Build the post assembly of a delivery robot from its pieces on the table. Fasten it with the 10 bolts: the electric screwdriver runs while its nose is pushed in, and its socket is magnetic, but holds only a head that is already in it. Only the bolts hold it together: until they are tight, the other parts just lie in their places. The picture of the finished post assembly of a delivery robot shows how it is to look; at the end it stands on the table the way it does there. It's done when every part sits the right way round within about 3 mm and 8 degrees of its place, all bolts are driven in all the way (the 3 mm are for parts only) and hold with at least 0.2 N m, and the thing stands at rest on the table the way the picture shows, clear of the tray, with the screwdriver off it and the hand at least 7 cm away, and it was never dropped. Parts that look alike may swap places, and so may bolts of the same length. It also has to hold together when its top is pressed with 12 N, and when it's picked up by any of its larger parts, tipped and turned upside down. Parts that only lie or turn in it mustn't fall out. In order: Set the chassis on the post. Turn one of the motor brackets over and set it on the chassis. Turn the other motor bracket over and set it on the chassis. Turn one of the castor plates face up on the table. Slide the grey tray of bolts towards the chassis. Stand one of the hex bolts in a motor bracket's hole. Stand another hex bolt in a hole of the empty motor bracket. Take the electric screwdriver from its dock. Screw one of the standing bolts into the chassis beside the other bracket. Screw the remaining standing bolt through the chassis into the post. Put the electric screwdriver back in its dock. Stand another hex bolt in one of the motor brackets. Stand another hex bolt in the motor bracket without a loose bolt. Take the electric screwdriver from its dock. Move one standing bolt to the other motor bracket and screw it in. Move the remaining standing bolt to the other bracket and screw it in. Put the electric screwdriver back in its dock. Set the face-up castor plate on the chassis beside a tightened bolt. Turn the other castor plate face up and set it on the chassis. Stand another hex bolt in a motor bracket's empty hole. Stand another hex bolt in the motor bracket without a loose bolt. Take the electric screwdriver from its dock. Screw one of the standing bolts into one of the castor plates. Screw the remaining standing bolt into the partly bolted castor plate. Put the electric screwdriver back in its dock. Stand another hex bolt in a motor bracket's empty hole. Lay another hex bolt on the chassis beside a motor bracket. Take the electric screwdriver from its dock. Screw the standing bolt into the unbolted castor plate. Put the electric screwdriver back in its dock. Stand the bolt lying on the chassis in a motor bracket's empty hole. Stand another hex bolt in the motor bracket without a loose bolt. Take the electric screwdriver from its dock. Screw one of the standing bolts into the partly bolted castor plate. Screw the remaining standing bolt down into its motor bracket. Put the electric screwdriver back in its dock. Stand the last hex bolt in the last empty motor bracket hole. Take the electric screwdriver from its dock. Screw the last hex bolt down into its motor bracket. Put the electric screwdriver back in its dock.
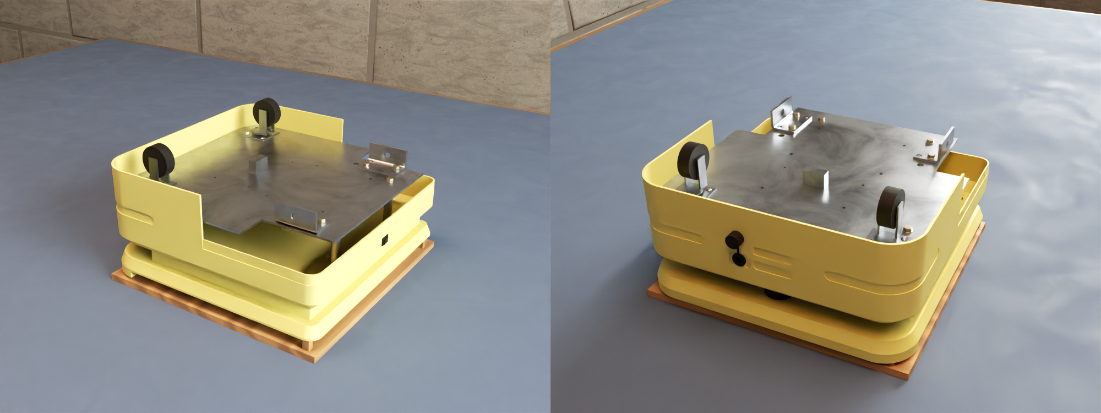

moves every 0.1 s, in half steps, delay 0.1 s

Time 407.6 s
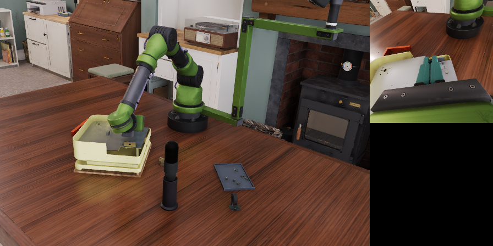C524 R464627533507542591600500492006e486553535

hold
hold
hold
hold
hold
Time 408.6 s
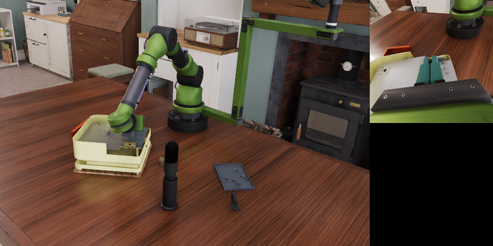C524 R464627533507542591600500492006e486553535

hold
hold
hold
hold
hold
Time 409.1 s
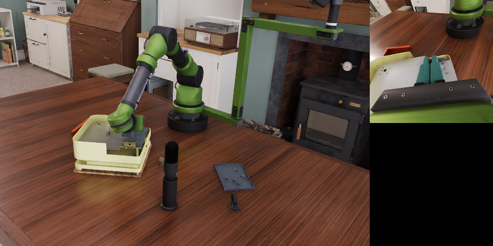C524 R464627533507542591600500492006e486553535

hold
hold
hold
hold
hold
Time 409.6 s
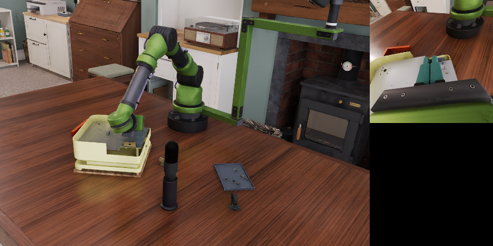C524 R464627533507542591600500492006e486553535

hold
hold
hold
hold
hold
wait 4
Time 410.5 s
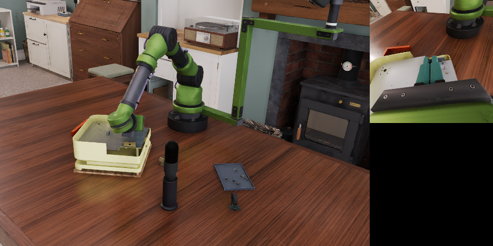C524 R464627533507542591600500492006e486553535

hold
hold
hold
hold
hold
